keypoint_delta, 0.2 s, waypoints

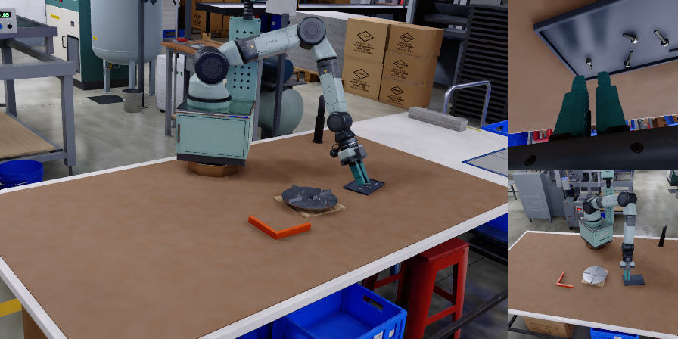R 427 701 1853, 41 82 -40, 70 0 72, 12. Camera 739, 2 35 94, 100 -7 0

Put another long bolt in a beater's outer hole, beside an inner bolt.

R500506500
